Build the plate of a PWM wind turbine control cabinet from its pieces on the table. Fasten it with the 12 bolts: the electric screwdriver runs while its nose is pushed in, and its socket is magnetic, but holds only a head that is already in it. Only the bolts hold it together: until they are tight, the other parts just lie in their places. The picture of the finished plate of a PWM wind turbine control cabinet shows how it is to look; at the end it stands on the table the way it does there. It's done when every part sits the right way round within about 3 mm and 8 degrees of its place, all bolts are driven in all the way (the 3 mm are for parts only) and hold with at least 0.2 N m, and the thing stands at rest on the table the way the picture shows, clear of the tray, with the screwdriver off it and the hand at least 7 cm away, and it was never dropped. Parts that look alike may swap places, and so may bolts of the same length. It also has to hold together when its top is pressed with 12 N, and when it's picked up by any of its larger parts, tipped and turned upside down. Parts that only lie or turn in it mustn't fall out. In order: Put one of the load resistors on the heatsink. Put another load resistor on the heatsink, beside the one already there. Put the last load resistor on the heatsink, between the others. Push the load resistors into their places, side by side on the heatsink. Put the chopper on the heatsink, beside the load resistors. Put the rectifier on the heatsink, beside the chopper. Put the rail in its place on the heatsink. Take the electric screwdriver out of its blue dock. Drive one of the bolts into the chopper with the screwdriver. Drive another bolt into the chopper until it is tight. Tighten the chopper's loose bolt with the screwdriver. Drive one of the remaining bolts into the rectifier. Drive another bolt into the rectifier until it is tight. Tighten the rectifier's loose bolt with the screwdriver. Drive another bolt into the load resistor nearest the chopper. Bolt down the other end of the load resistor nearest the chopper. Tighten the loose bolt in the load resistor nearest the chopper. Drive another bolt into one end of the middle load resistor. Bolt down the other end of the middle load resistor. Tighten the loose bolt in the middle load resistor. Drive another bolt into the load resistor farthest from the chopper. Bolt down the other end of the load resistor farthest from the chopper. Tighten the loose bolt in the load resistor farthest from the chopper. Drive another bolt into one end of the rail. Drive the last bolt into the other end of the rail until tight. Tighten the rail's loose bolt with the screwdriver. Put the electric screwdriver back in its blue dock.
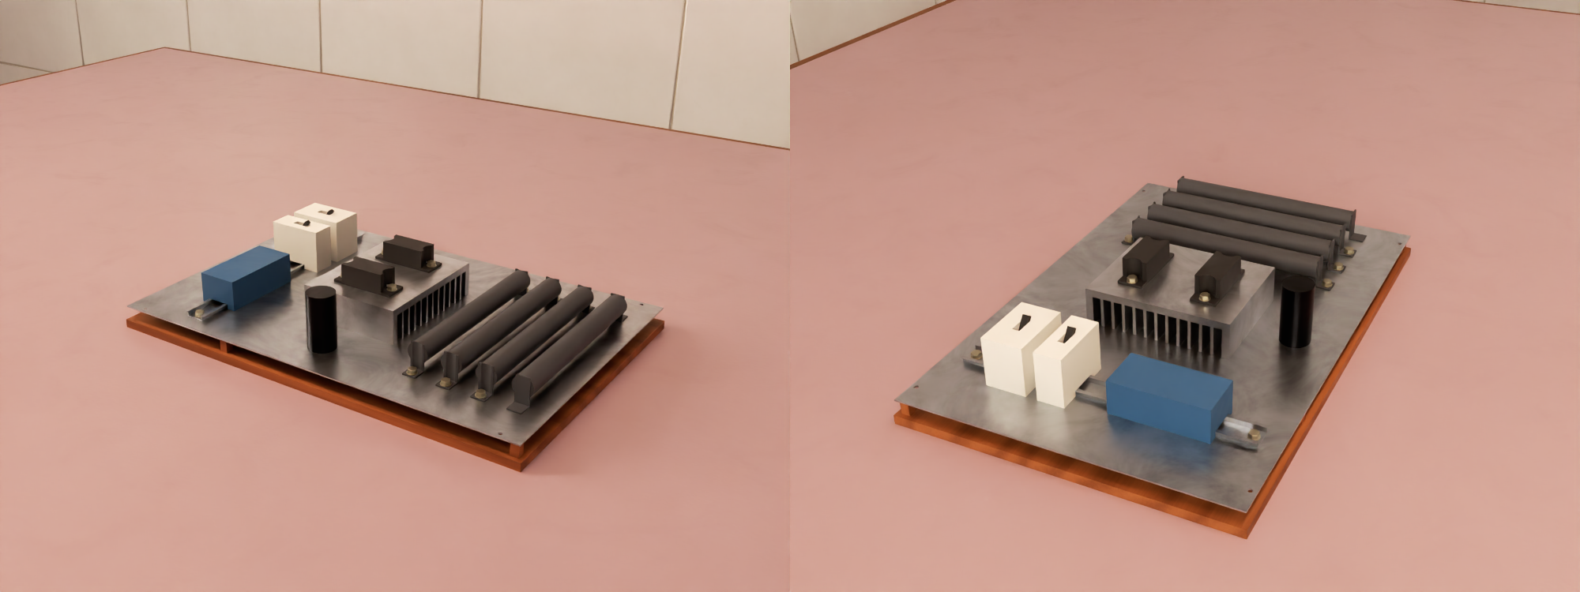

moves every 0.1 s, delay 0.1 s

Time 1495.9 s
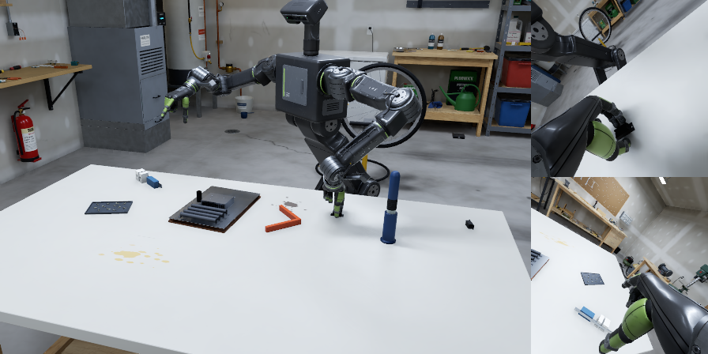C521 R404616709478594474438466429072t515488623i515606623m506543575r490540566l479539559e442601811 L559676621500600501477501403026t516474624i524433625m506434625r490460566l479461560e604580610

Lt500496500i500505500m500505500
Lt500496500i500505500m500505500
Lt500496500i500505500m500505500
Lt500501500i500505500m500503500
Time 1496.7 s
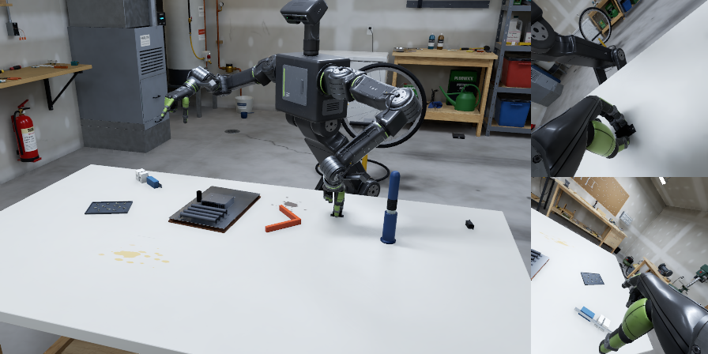C521 R404616709478594474438466429072t515488623i515606623m506543575r490540566l479539559e442601811 L559676621500600501477500403013t515469624i524441625m506441626r490460565l478461559e604580610

Lt501488497i499507498m499507498r500500497l501499497
Lt501490497r500500497
Lr500500497l500500498
Lt501488497i499506498m500506497r500500497l500500498
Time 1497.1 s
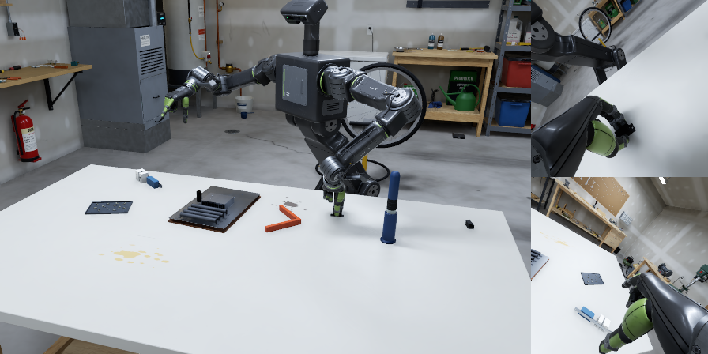C521 R404616709478594474438466429072t515488623i515606623m506543575r490540566l479539559e442601811 L559676621500600501477500403012t515468624i524441625m506442626r490460561l479460555e604580610

Ll500499498
Lr500499497l500499498
Ll500499498
hold
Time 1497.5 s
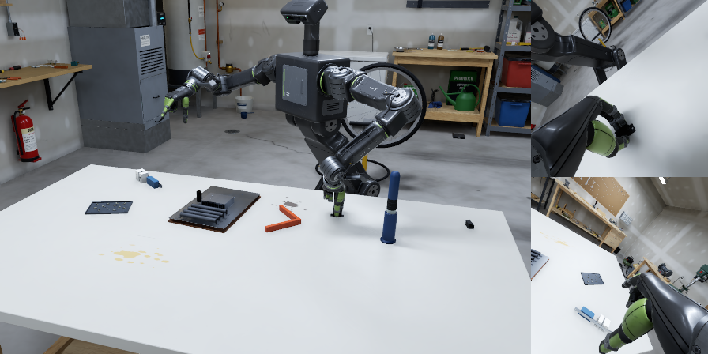C521 R404616709478594474438466429072t515488623i515606623m506543575r490540566l479539559e442601811 L559676621500600501477501403012t515468624i524441625m506442625r490459558l479460553e604580610

Lr499499499l500499499
hold
Lr500499499
Lr500498499
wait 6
L501496501
L501492501
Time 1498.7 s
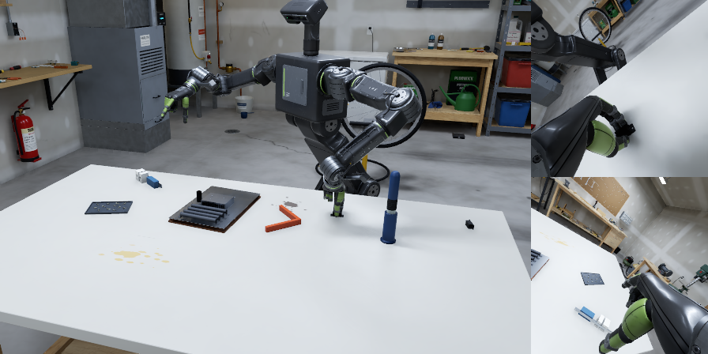C521 R404616709478594474438466429072t515488623i515606623m506543575r490540566l479539559e442601811 L559676621500600501477501403012t515468624i524441625m506442625r490457556l478458551e604580610

L501488501
L500485501
L501480501
L501475500
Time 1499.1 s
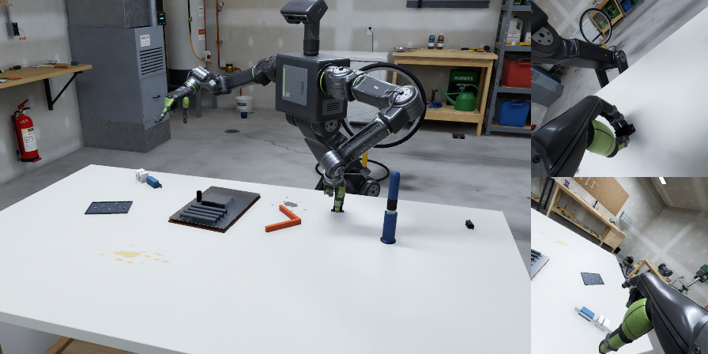C521 R404616709478594474438466429072t515488623i515606623m506543575r490540566l479539559e442601811 L559670621500600501477500403012t515468624i524441625m506442625r490457556l478458551e606578612

L501474500
L501477501
L500485501
hold
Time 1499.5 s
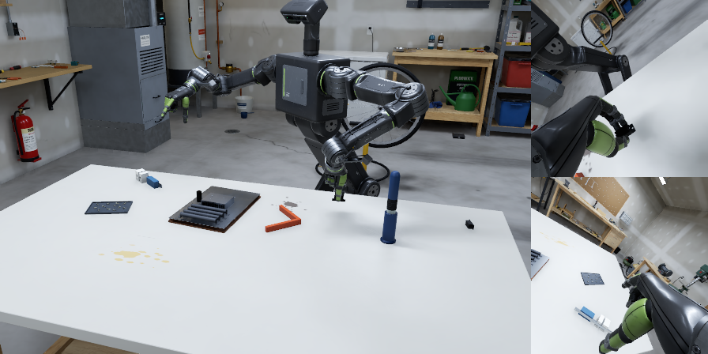C521 R404616710478594474438466429072t515488623i515606623m506543575r490540566l479539559e442601811 L560660621500600500477500403012t515468624i524441625m506442625r490457556l478458551e611576615

hold
hold
hold
hold
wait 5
